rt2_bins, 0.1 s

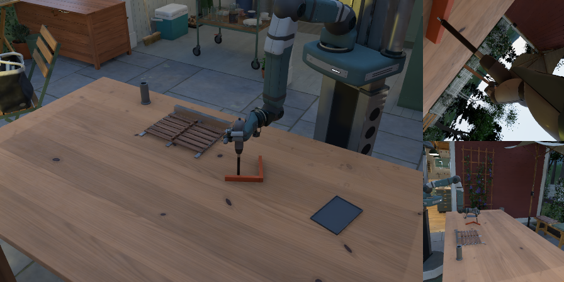R 650 92 175, 91 -42 -4, 42 90 10, 0, tips 35 64 103, 20 38 67, 5 36 69. Base. Camera 1239 1015 880, -43 -71 -55, -85 52 -1

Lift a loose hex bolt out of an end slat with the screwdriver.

0 129 128 129 128 128 128 255 128 128 128 128 128 128 128 128 128 128 128 128
